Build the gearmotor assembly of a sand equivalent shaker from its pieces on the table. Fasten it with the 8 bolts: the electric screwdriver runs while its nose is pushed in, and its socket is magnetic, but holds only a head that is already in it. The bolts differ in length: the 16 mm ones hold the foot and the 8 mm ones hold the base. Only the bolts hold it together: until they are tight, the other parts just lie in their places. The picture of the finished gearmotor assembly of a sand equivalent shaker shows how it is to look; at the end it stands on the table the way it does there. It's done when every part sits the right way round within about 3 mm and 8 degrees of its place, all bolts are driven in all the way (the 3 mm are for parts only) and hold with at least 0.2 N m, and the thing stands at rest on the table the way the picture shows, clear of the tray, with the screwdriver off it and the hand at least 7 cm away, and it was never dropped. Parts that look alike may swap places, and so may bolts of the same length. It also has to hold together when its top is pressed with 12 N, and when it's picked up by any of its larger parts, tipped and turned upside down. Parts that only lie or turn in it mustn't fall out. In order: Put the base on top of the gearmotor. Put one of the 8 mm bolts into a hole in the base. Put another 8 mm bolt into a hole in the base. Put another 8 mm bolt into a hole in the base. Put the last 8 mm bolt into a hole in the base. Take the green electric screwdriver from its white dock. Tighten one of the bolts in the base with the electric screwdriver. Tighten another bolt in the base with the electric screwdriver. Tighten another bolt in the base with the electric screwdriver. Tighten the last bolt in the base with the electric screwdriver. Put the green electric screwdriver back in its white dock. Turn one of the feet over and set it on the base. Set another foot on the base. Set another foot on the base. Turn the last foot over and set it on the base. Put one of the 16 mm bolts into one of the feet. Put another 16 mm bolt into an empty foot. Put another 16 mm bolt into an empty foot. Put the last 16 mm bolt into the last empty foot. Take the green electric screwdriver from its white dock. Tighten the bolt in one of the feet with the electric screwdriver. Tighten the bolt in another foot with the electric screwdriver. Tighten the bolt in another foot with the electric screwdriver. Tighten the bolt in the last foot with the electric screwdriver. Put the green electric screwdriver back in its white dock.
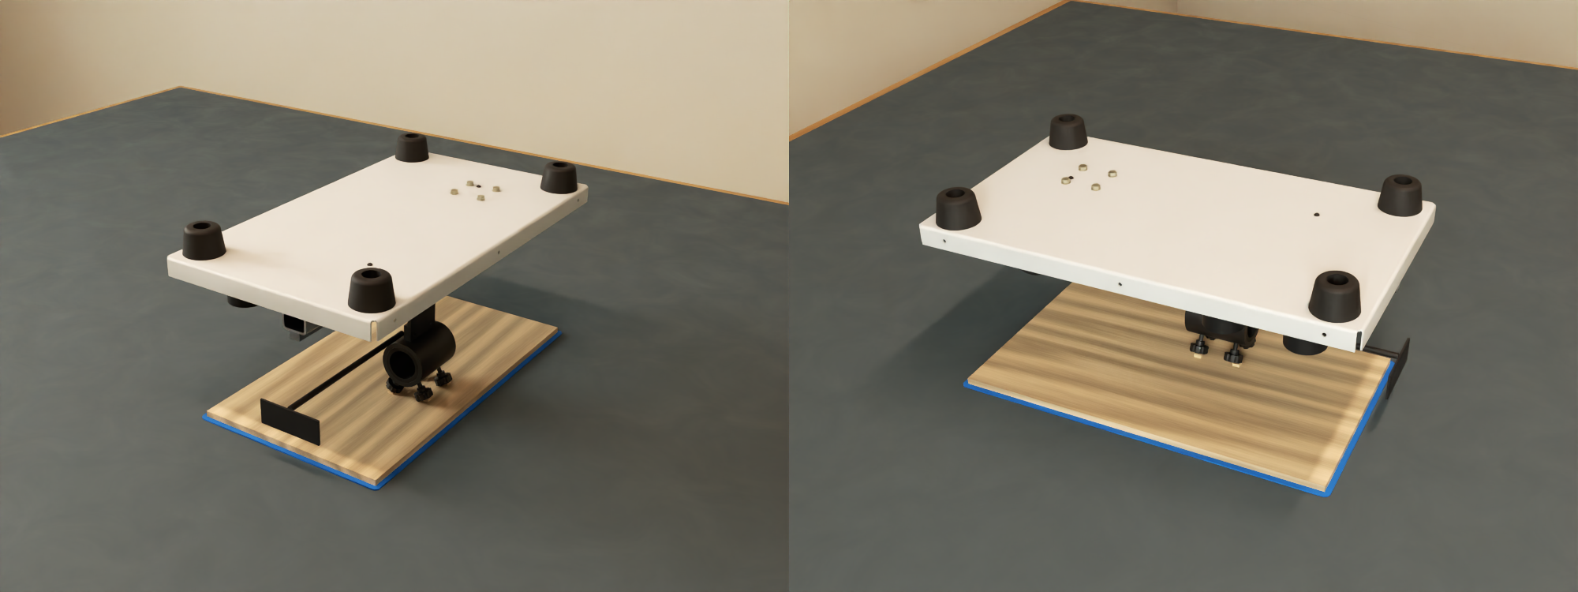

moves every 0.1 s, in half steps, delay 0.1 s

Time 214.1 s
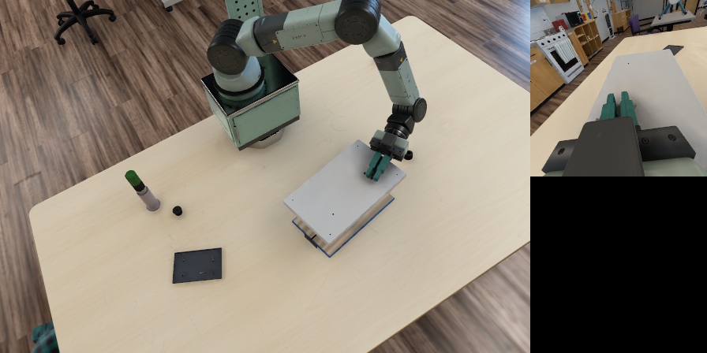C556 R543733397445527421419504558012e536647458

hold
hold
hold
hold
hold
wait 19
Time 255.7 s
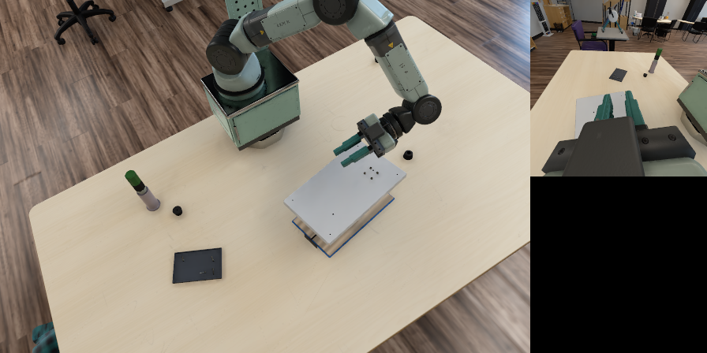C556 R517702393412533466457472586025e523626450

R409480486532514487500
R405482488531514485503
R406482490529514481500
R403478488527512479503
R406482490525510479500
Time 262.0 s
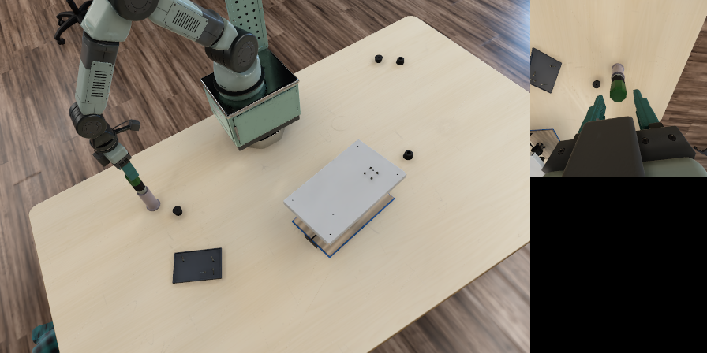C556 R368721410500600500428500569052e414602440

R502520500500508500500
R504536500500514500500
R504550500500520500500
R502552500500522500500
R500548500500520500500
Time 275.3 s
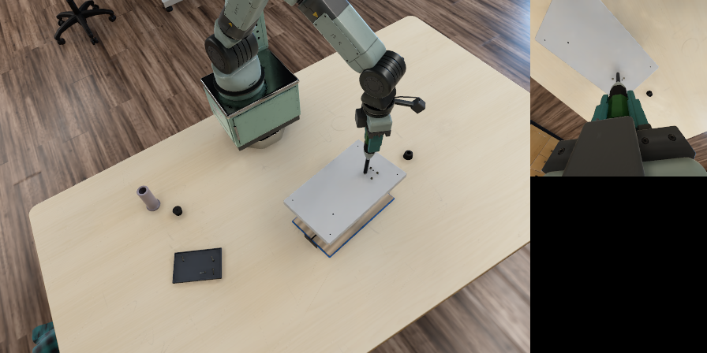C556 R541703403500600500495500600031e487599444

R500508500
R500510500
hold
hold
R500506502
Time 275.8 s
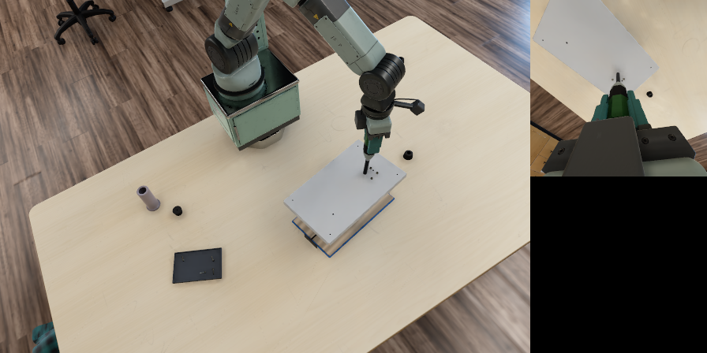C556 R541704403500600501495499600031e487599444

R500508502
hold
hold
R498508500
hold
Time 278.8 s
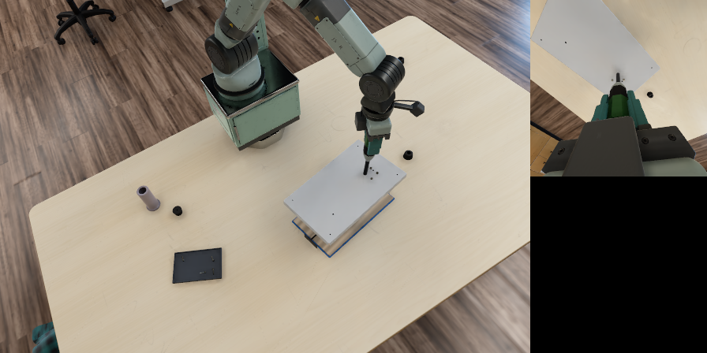C556 R541705403500600500495500600031e488600444

hold
R500508500
hold
hold
hold
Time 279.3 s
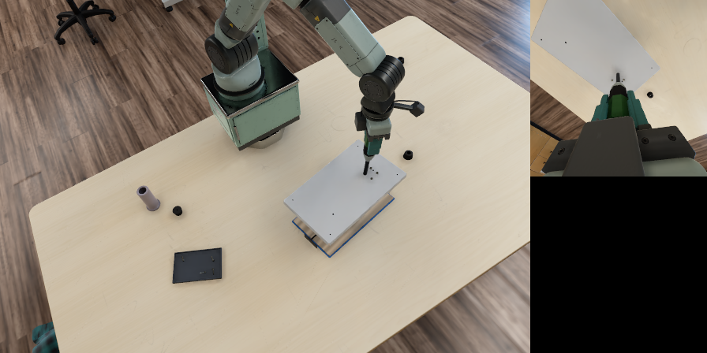C556 R541705403500600500495500600031e488600443

hold
hold
hold
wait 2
Re556504558
hold
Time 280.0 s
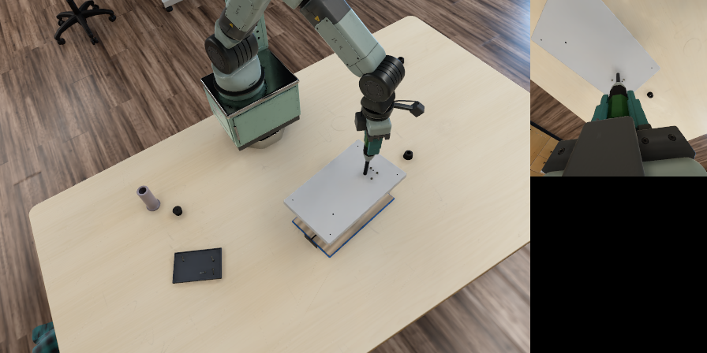C556 R541705403500600501495499600031e488600443

R500508504
hold
hold
R500508500
hold
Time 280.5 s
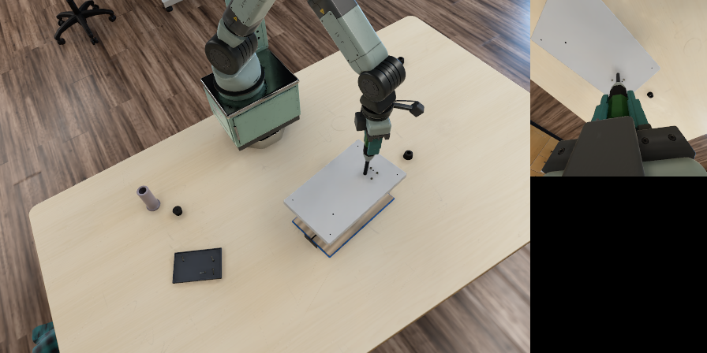C556 R541705403500600500495500600031e494600451

hold
hold
hold
hold
hold
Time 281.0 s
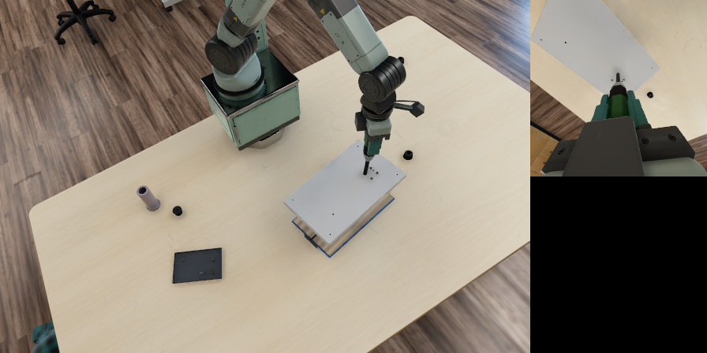C556 R541705403500600500495500600031e495600451

hold
hold
hold
hold
hold
hold
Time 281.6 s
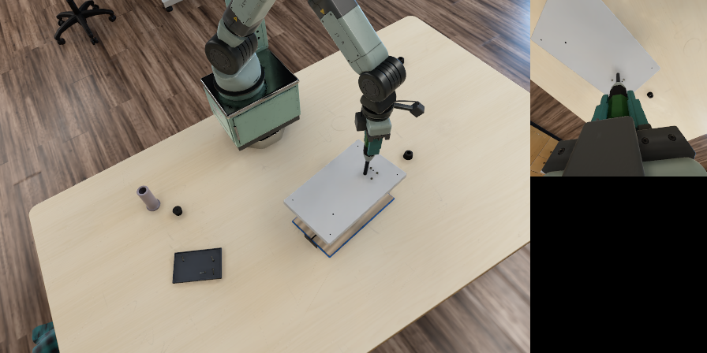C556 R541705403500600500495500600031e495600451

hold
hold
hold
hold
hold
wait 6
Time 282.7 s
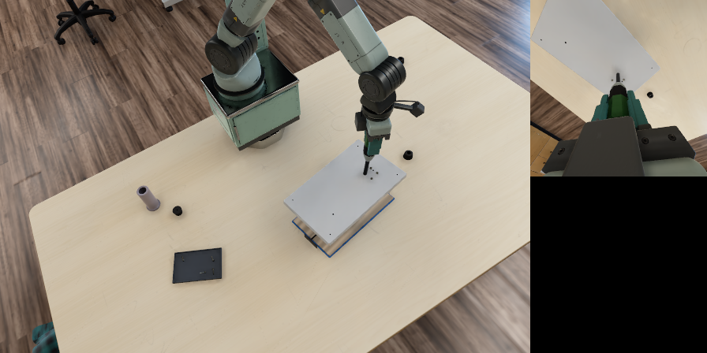C556 R541705403500600500495500600031e495600451

hold
hold
hold
hold
hold
hold
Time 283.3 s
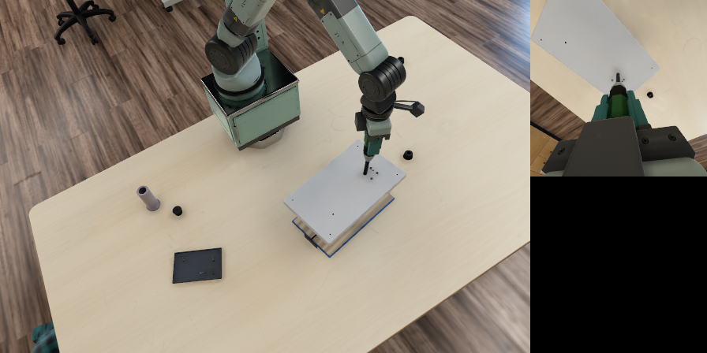C556 R541705403500600500495500600031e495600451

hold
hold
hold
hold
hold
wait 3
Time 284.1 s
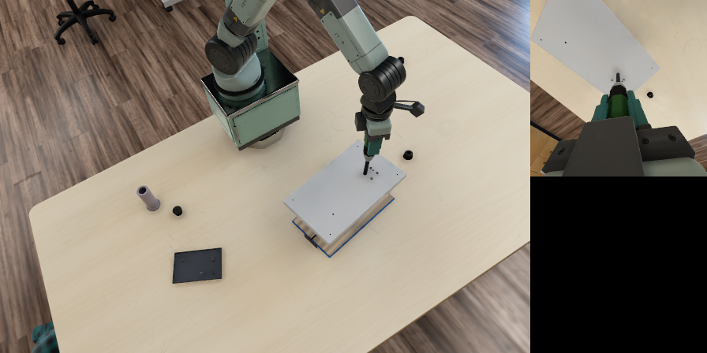C556 R541705403500600500495500600031e495600451

hold
hold
hold
hold
hold
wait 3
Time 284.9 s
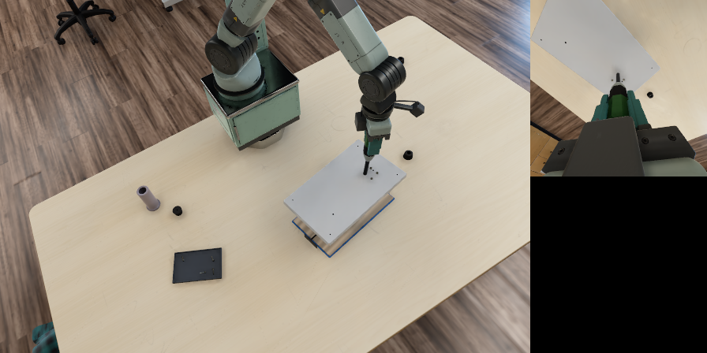C556 R541705403500600500495500600031e495600451

hold
hold
hold
hold
hold
hold
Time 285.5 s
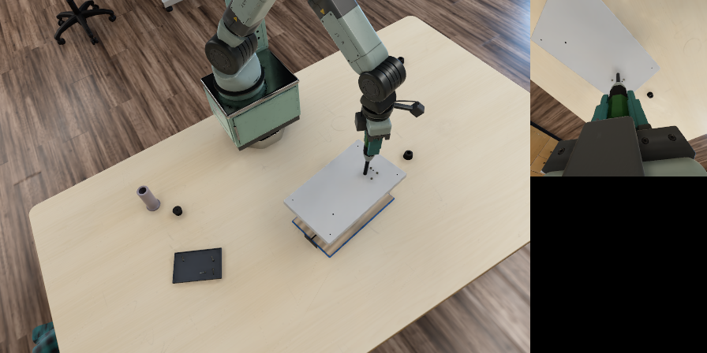C556 R541705403500600500495500600031e495600451

hold
hold
hold
hold
hold
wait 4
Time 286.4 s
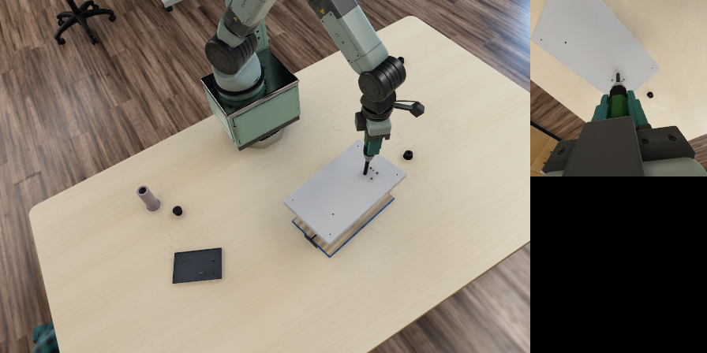C556 R541705403500600500495500600031e495600451

hold
hold
hold
hold
hold
hold
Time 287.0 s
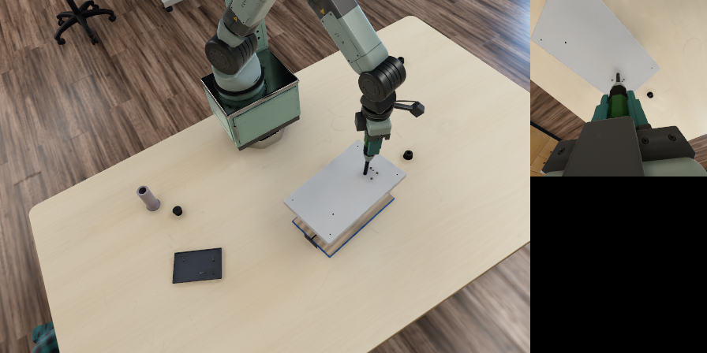C556 R541705403500600500495500600031e495600451

hold
hold
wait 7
R498504500
R498496500
R500486502
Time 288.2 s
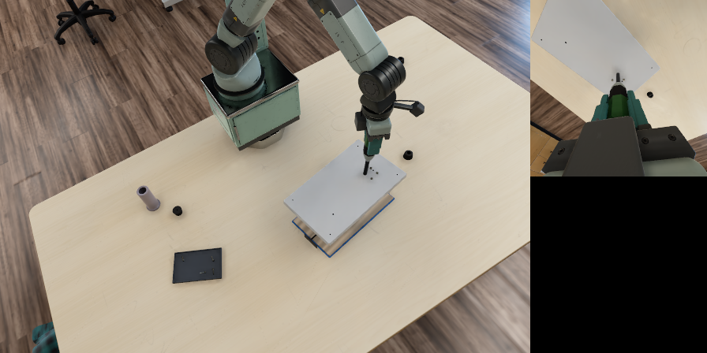C556 R541705403501600501495500600031e494600451

R502476504500502500500
R510470510500502498500
R519480521500500494500
R519492523
R510504512
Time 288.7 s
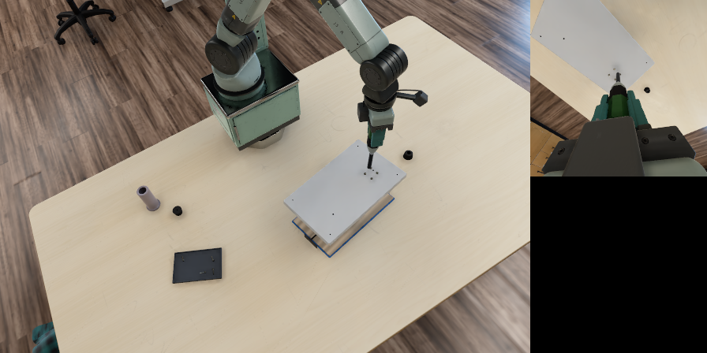C556 R544700406503600500495500600031e492598454

R504508502
hold
hold
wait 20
R500504500
R502510500
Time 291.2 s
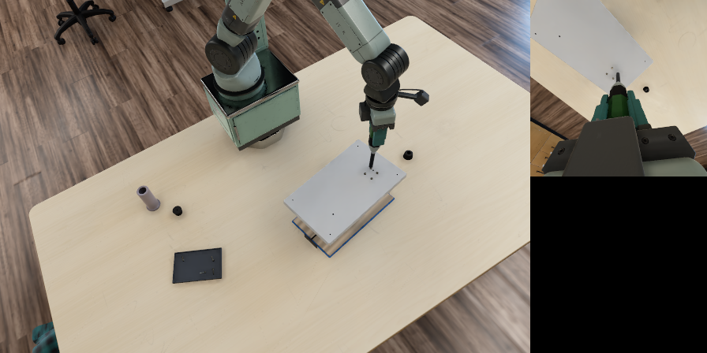C556 R544701407503600500495500600031e493598454

R502510500
R500508500
R500508500
R498510500
R498510500
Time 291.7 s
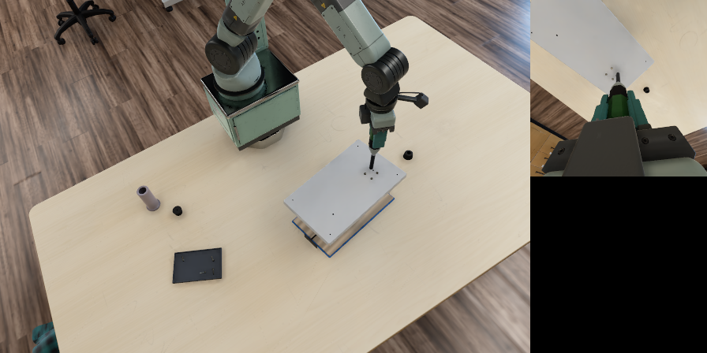C556 R545704407504600501495500600031e494599453

hold
hold
R498508502
hold
R498508500500500500500
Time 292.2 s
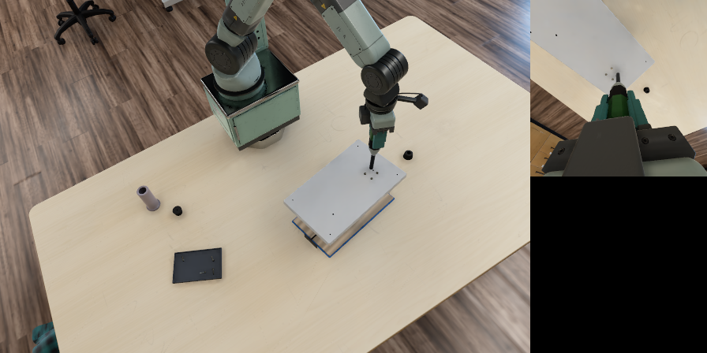C556 R545704407504600500495500600031e494599453

R498508500
hold
R500508502
hold
R500510500
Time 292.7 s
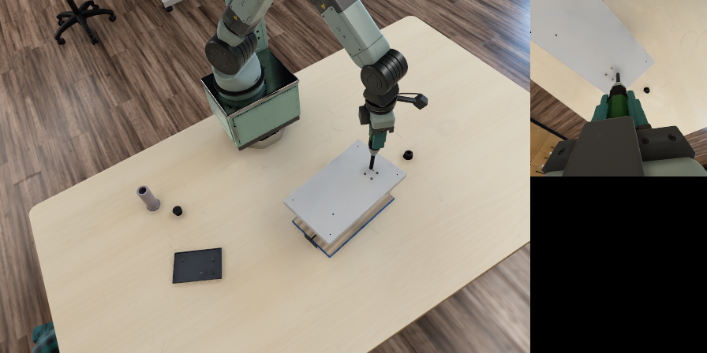C556 R545704407504600500495500600031e494599453

hold
hold
hold
hold
hold
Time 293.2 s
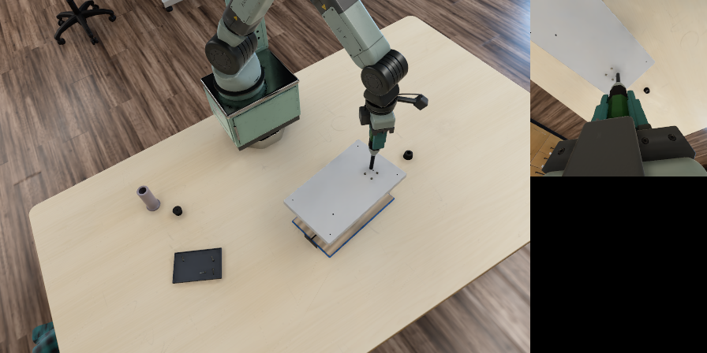C556 R545705407504600500495500600031e494599453

hold
R498508502
R498510502
hold
R500508500
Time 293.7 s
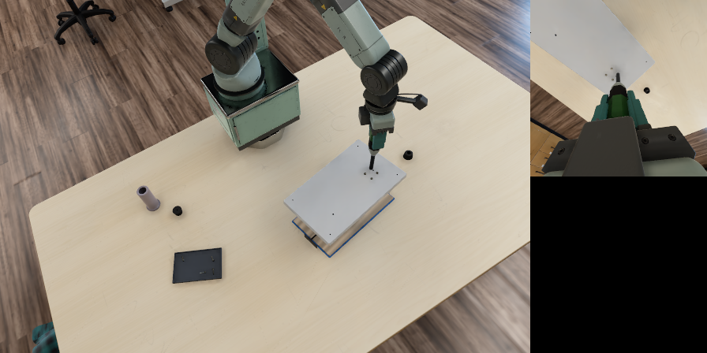C556 R545705407504600500495500600031e494599453

hold
hold
hold
R498510502
hold
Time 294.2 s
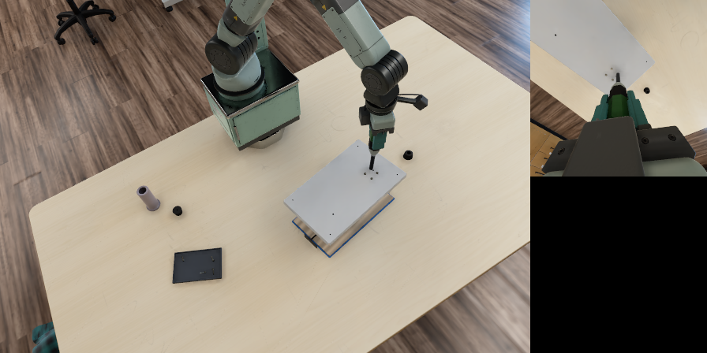C556 R545705407504600500495500600031e495599453

hold
hold
hold
hold
hold
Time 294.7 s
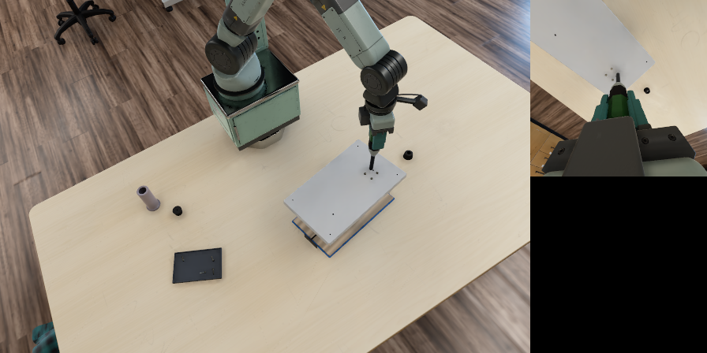C556 R545705407504600500495500600032e494599453

hold
R500510500
hold
hold
R498508502
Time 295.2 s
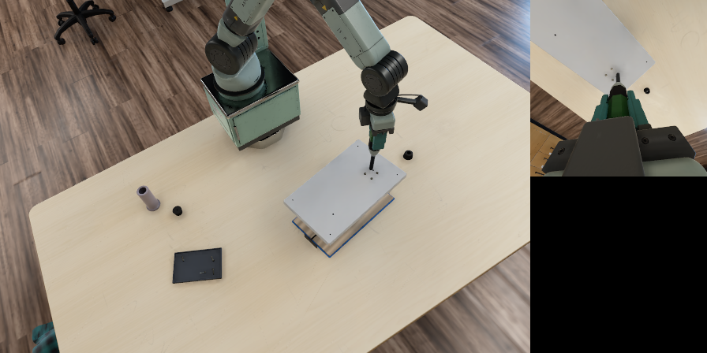C556 R545705407504600500495500600032e495599453

hold
hold
hold
hold
hold
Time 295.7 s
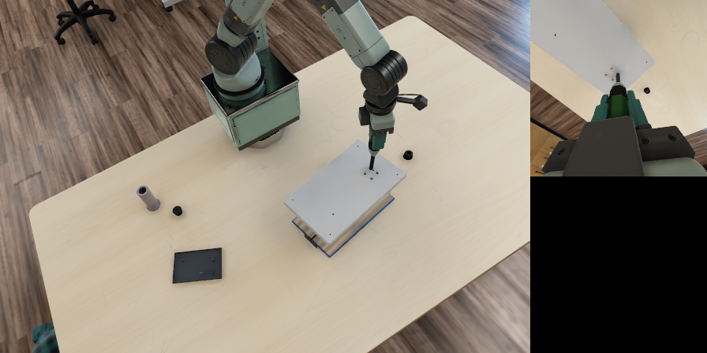C556 R545705407504600500495500600032e495599453

hold
Re527508525
hold
R500508502
hold
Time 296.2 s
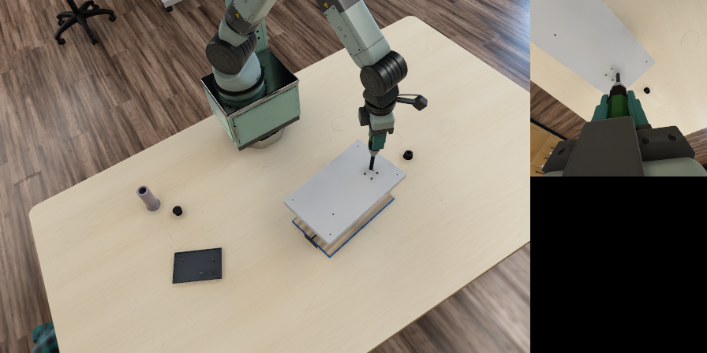C556 R545705407504600500495500600032e497600456

hold
hold
hold
hold
hold
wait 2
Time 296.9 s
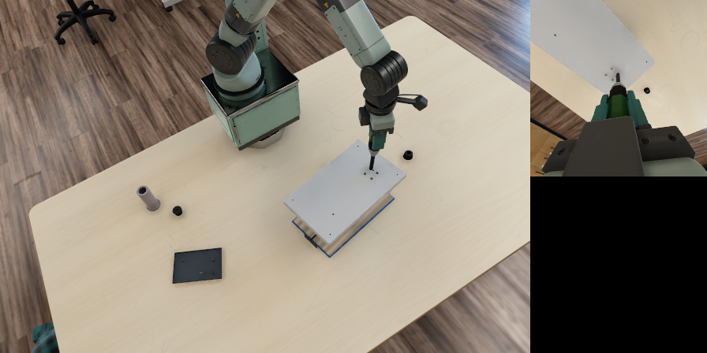C556 R545705407504600500495500600032e498600456

hold
hold
hold
hold
hold
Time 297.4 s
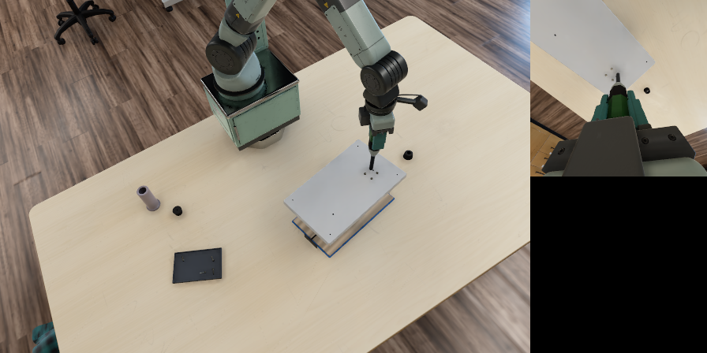C556 R545705407504600500495500600032e498600456

hold
hold
hold
hold
hold
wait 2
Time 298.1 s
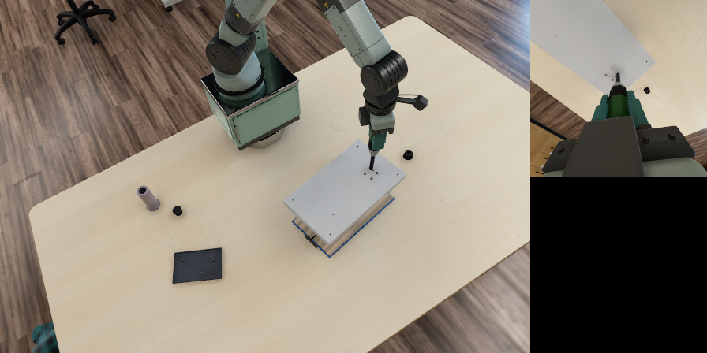C556 R545705407504600500495500600032e498600456

hold
hold
hold
hold
hold
hold
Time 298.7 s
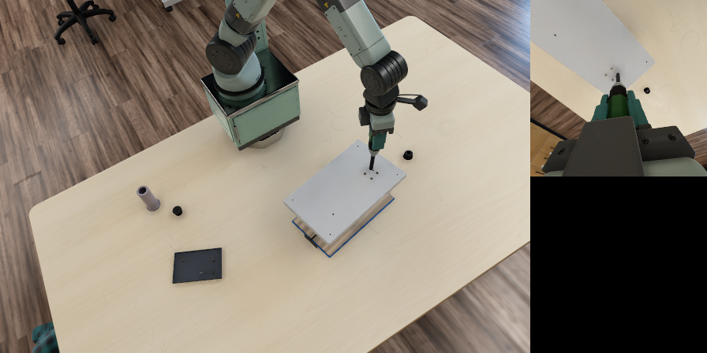C556 R545705407504600500495500600032e498600456

hold
hold
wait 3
R500506500
R500498500
R500490498
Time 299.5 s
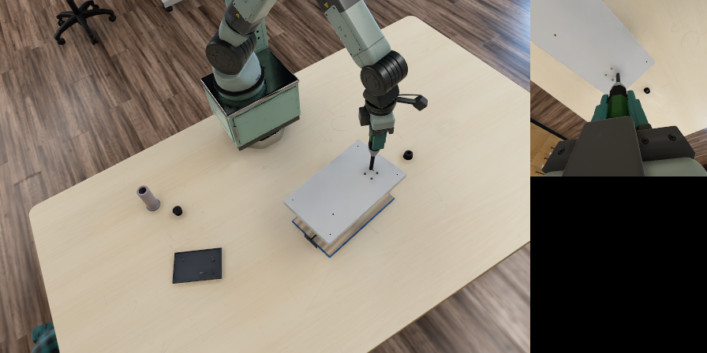C556 R545705407504600500495500600032e498600456

R502480496
R508470490
R517474481
R519490477
R513502481500502500500
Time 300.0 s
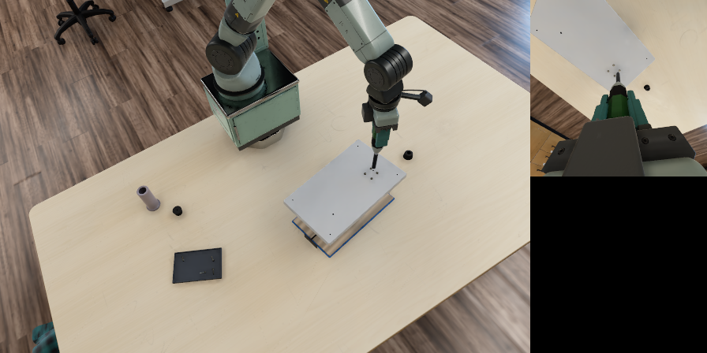C556 R547700405504600500495500600032e497600456

R506506492
R502504498
hold
hold
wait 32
R500502502
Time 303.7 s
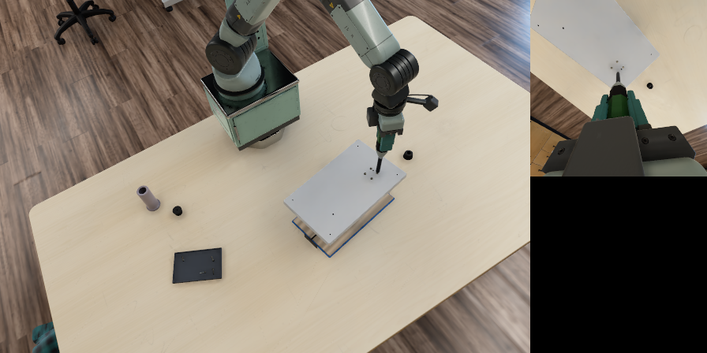C556 R548701402504600500496500600032e499601455

R498506502
R498508502
R500506500
R500504500
R500502500
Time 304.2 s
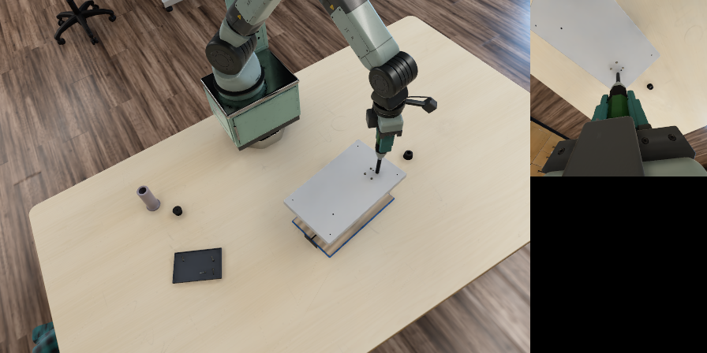C556 R548703402504600500496500600032e500602454

R500502500
hold
R500502498
hold
R502502498
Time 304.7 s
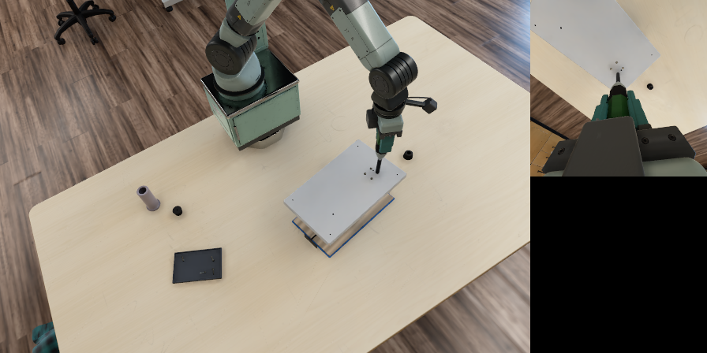C556 R548703402504600501496499600032e500602454

hold
hold
hold
hold
hold
hold
